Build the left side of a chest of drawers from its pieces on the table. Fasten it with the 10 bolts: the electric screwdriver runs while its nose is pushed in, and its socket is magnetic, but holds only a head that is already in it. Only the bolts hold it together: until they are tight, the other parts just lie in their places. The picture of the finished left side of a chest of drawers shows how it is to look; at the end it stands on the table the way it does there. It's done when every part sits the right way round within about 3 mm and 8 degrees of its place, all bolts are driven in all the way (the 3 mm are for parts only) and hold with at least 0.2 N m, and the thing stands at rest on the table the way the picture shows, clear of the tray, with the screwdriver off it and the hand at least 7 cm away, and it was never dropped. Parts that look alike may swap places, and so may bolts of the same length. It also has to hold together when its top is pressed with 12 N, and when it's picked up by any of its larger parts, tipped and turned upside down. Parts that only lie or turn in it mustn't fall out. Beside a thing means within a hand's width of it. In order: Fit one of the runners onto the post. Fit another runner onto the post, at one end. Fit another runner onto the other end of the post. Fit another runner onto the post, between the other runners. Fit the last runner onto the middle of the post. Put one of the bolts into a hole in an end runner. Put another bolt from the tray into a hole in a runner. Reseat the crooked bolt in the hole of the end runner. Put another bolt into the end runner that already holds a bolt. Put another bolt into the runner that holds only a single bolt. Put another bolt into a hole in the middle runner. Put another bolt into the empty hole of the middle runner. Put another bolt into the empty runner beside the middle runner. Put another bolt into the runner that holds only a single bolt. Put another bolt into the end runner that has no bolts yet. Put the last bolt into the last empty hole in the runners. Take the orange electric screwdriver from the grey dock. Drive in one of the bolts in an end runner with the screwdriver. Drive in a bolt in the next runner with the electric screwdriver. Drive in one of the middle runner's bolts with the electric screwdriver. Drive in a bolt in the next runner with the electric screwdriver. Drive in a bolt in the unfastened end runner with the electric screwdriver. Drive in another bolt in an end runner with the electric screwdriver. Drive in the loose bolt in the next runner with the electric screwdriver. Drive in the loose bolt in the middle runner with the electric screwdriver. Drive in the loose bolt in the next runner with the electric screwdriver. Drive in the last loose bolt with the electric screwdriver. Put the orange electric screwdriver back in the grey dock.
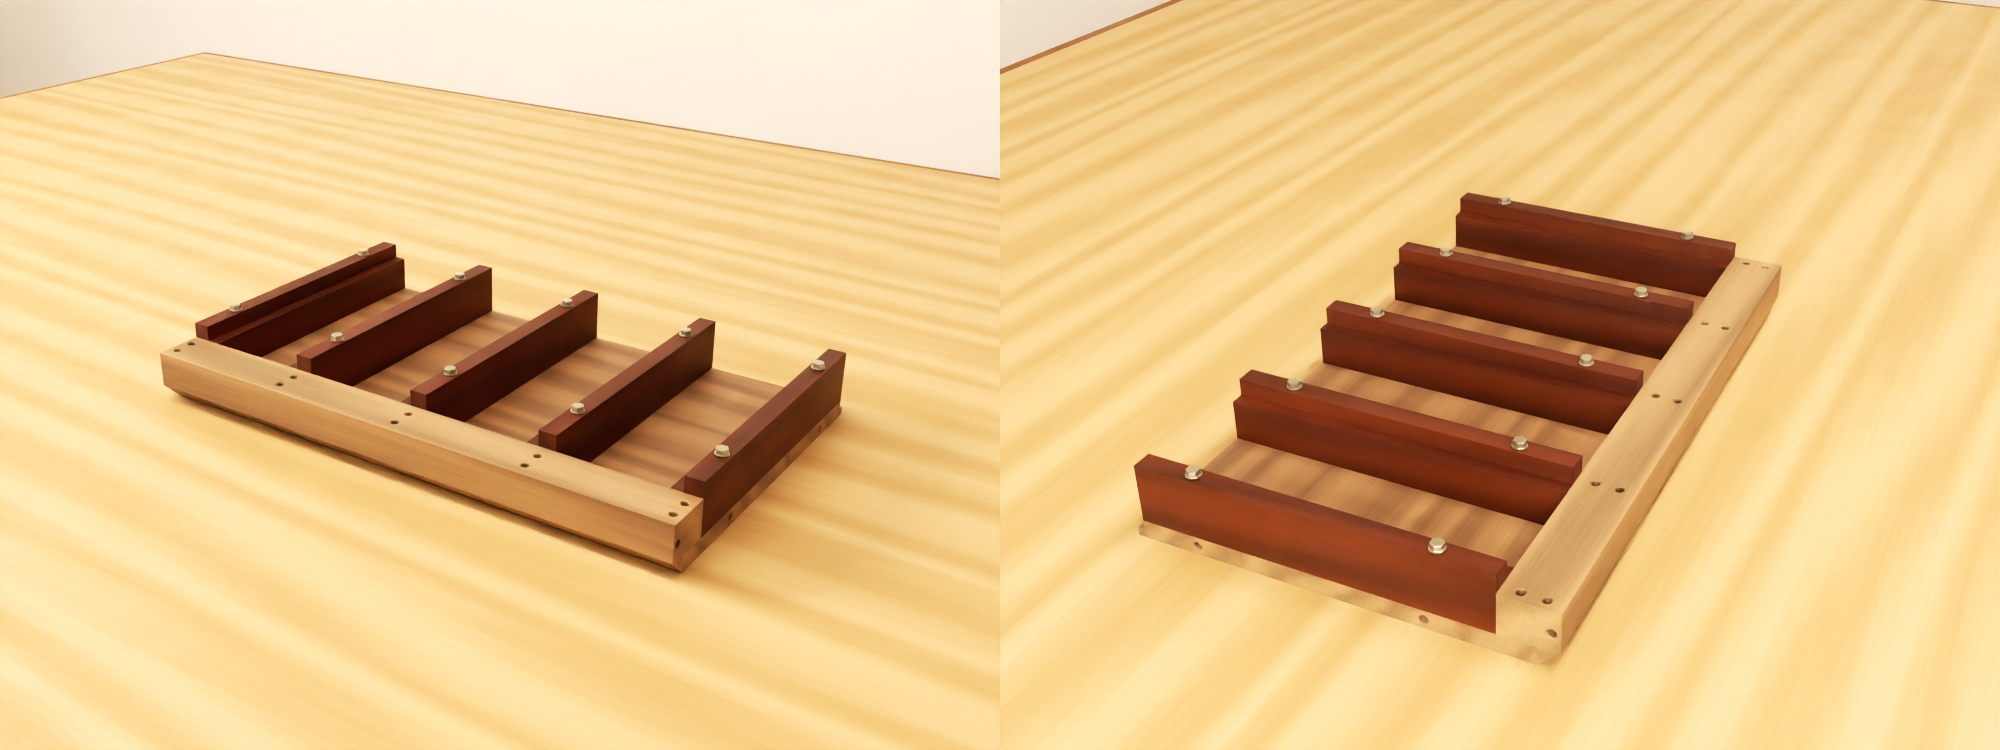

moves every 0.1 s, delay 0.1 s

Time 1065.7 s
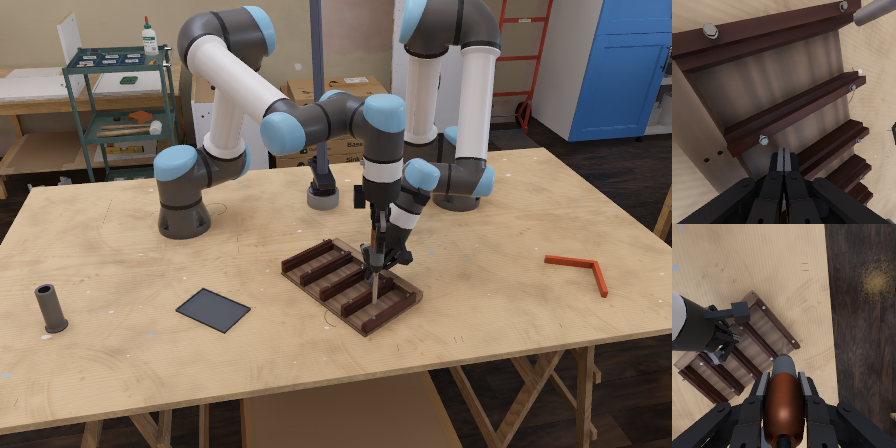C532 R526658487501600500504500400030 L525703517460590484416457466000

R537499521 L522501517495500514500
R538502509 L516515513497500509500
R532504502 L507514506499500505500
R520506500 L502510501
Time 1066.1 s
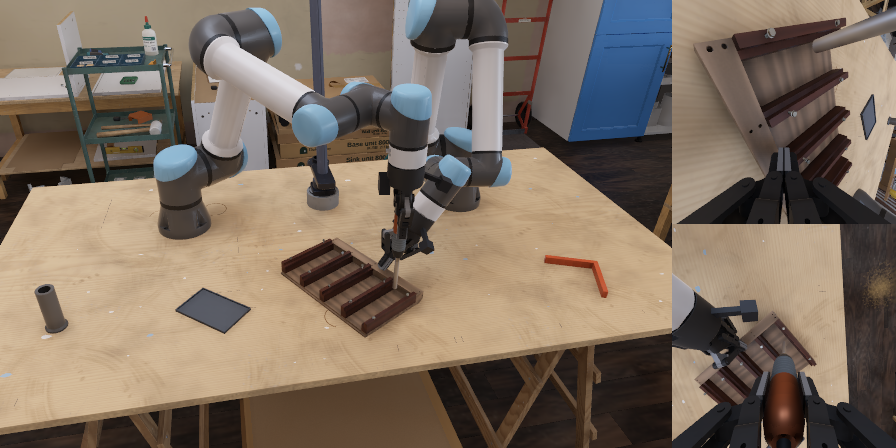C532 R540658496500600500504500400030 L533701524444580477426440470000

R509507500 L500508500500500500500
R502505499 L500507500
hold
hold
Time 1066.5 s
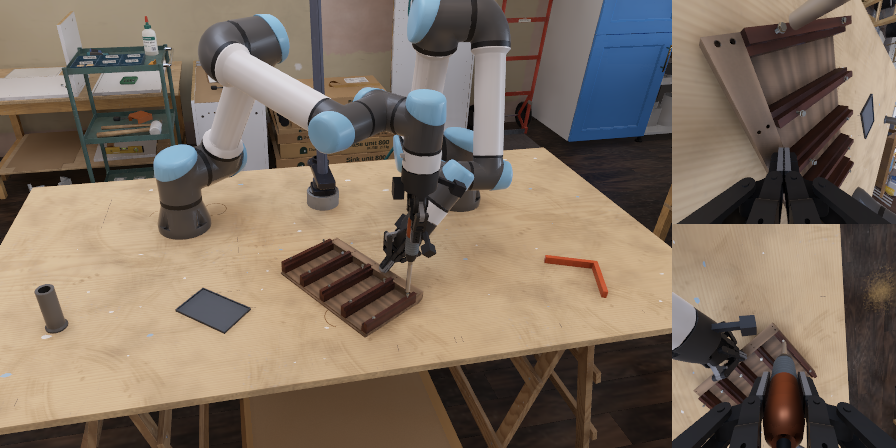C532 R545660497501600501504501400030 L534703524442578476427438471000

hold
R500499500
hold
hold
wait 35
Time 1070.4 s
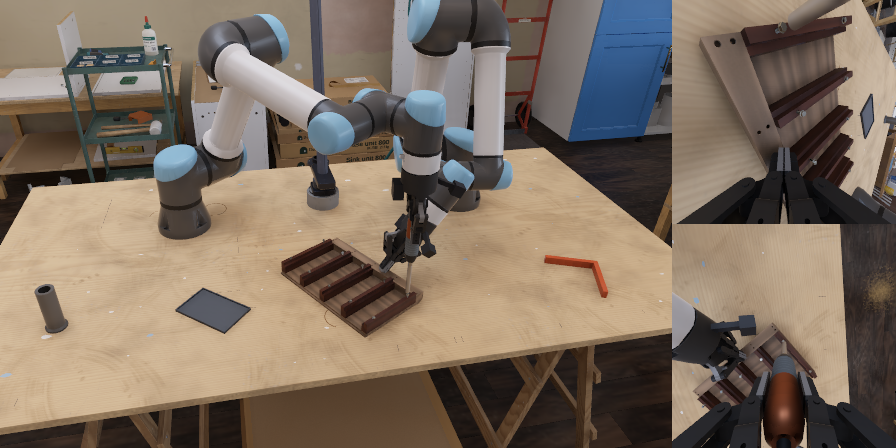C532 R545661497501600501504500400030 L534703524442578477427438471000

hold
hold
hold
hold
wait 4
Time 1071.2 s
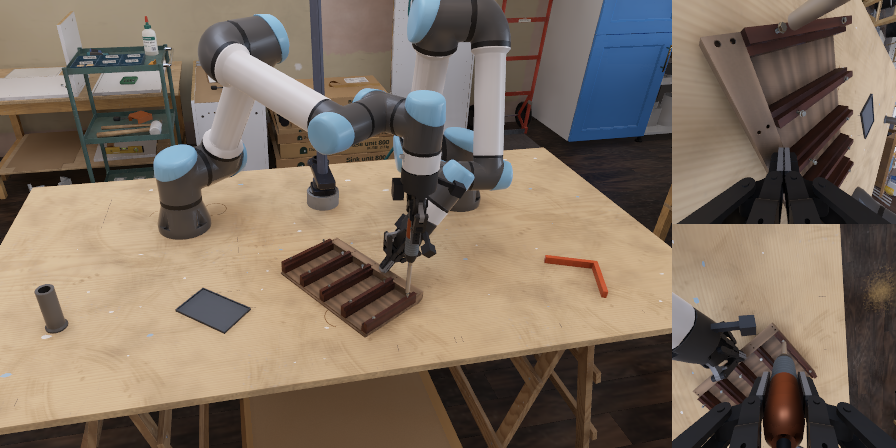C532 R545661497501600501504500400030 L534703524442578477427438471000

hold
hold
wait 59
R500501501
R501503501
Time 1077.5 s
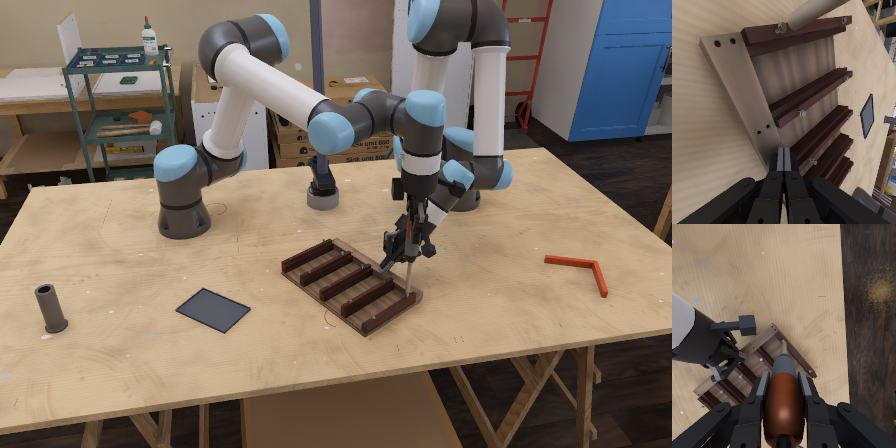C532 R545661497501600500504500400030 L534703524442578477427438471000

R502505501
R501506501
R500507500
R500507500
